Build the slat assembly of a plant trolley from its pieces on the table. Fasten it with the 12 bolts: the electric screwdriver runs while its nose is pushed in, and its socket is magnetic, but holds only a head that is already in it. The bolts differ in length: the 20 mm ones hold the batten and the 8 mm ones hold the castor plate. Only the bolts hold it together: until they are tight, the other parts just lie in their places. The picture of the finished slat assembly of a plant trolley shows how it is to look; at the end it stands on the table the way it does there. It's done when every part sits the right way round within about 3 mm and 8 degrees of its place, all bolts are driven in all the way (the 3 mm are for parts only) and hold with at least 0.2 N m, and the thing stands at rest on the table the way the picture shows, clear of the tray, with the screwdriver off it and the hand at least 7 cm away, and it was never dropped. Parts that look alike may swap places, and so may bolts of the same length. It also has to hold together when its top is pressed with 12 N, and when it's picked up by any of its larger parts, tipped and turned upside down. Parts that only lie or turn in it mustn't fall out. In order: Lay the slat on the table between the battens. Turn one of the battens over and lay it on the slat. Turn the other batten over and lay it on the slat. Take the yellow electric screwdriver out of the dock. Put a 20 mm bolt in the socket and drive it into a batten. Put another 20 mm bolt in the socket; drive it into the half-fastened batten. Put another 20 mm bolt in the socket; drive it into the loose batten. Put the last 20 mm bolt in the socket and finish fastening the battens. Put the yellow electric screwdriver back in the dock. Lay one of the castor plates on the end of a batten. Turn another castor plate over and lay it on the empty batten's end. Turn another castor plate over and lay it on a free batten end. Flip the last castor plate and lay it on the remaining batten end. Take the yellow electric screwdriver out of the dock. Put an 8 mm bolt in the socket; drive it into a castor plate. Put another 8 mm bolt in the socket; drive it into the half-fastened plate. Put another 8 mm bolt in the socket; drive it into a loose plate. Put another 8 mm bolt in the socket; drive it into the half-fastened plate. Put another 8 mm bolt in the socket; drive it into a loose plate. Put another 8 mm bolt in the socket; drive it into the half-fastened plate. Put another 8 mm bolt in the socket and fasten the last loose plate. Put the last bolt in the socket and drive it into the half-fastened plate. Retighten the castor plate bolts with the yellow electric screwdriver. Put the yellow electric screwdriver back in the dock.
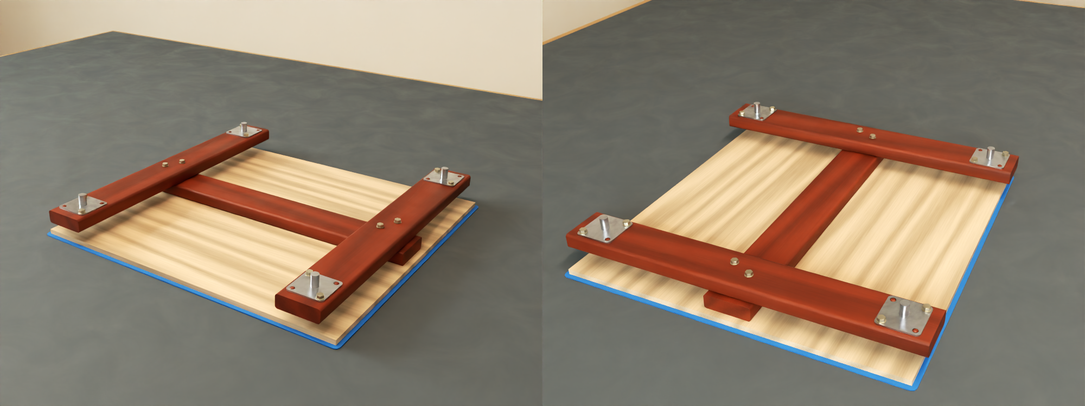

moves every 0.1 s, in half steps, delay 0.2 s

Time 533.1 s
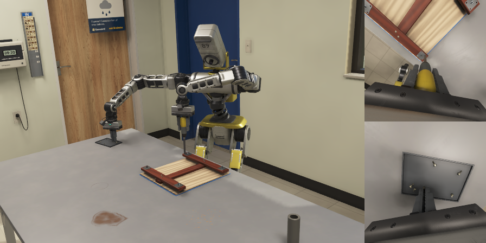C517 R383693799500600500405501531004e423611852 L492653712499600499408500539034e563585718

R500502500500500500495
hold
R500502500
hold
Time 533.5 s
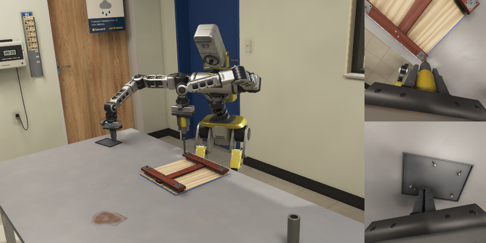C517 R382693799500600500405500531003e423611852 L492653712499600499408500539034e563585718

hold
hold
hold
hold
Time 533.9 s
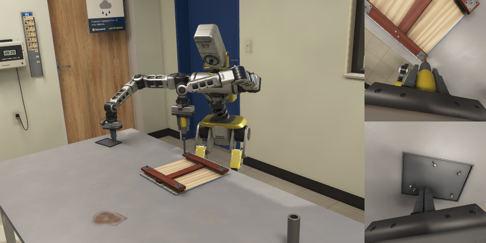C517 R382693799500600500405500531001e423611852 L492653712499600499408500539034e563585718

hold
hold
hold
hold
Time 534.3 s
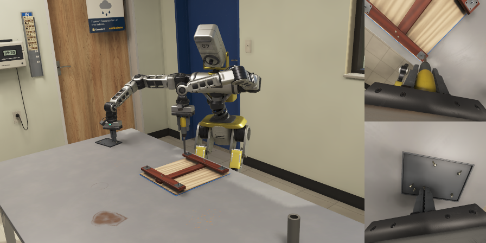C517 R383693799500600500405500531002e423611852 L492653712499600499408500539034e563585718

hold
hold
hold
hold
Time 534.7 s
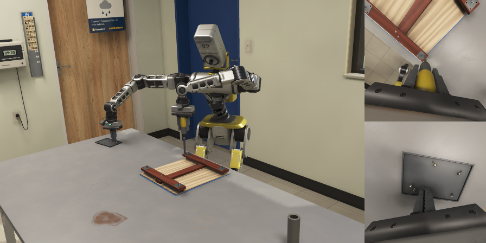C517 R383693799500600500405500531002e423611852 L492653712499600499408500539034e563585718

R500500500 L500508500
R500488500 L500500500
R503474498 L501494502
R513462491499496496500 L501492502
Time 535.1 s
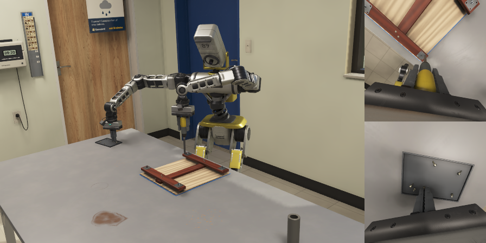C517 R383693799500600500405500531002e423611852 L492653712499600499408500539034e563585718

R527462480497490492500 L500488503
R550472464492482486500 L500476500
R571484451489476481500 L501464502
R582490443488472477500 L507452500
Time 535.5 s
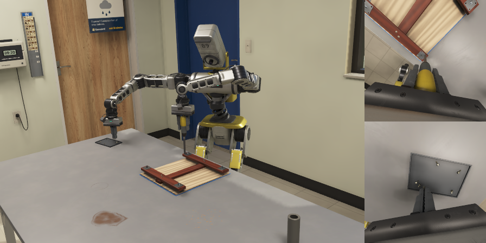C517 R385687797503600499404503528002e424611854 L492652713499600499408500539034e563585718

R586492438485470476500 L517440503
R589490438484470477500 L536428509
R590490440482472479500 L553424511
R591490441482472479500 L555426512
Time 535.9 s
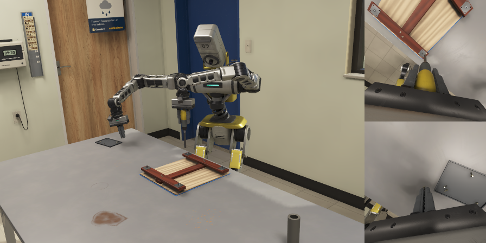C517 R402684785519598492402520508002e423611852 L494642713500600499408500539034e566580719

R589490443479472478500 L547438508502500499500
R589488443478472479500 L531470505
R586488442476474480500 L517500503
R588488441476474480500 L506510501
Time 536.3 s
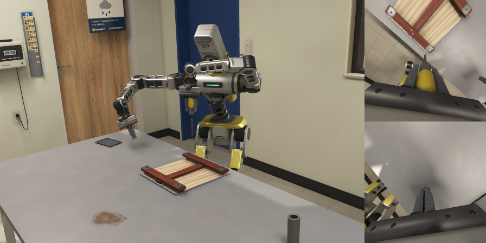C517 R421682772536592485407534484002e421612847 L504627715499600499408500539034e577572720

R587486439476476480500e491502460
R586484438474476482500
R586484438471476481500
R586486442470478482500
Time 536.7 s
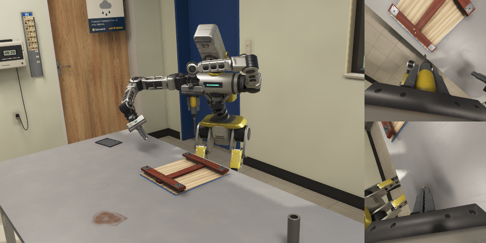C517 R440679760552582479418542460002e419613840 L506628715500600500408500539034e579572719

R584484442470480482500e494510455
R584484442470480482500
R583482437468480484500
R584484439467482485500
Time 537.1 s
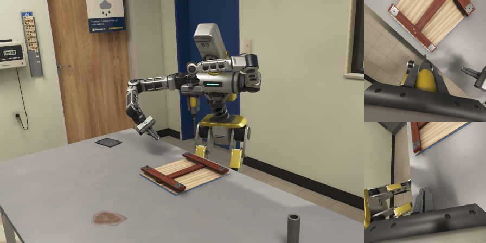C517 R456676748565571473430541441002e418615831 L506628715500600500408500539034e579572719

R584486439467484485500
R585482440467486485500
R585480443465486486500
R585480443465488486500
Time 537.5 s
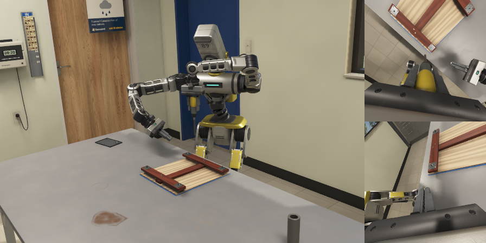C517 R476672734578554468446531421002e419621818 L506628715500600500408500539034e579572719

R584484442464490484500e524544441
R579486442465490486500
R568486448469492488500
R550490464477496492500
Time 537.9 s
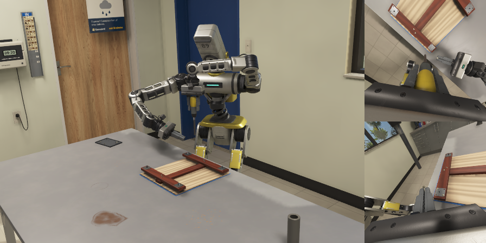C517 R494668721586536464457515411002e422630806 L506628715500600500408500539034e578572719

R532496479484498495500
R514498492493500497500
R503500498
hold
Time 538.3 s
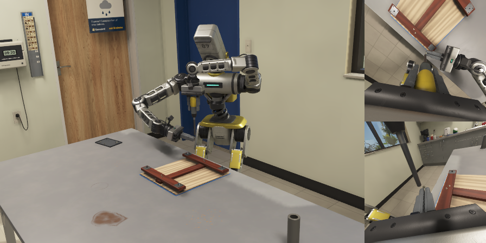C517 R505666713590524463461501408002e428638798 L506628715500600500408500539034e578572719

hold
R500500500
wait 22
L499498496
L501500487
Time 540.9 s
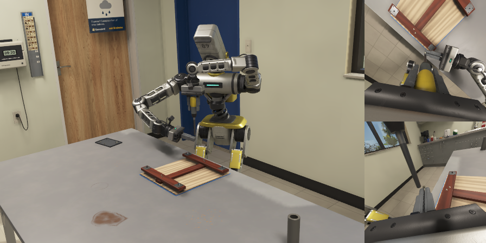C517 R506666713590523463461500408002e428638798 L506628715500600500408500539034e579572719

L499504486
L500504490
L499504496
L500506497
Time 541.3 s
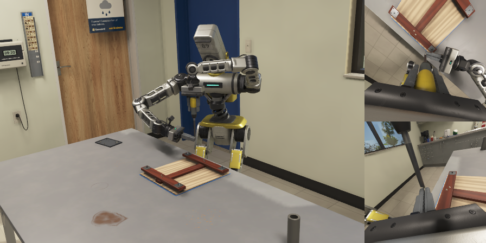C517 R506666713590523463461500408002e428638798 L506628713500600500408500539034e578573719

L500506500
R500498500 L500506500
L500508500
hold
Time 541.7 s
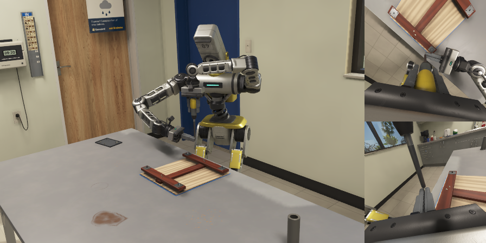C517 R506667713590523463461500408002e428638798 L506629713500600500408500539034e578574718

L502508499
L500508500
L500508500
L500508500
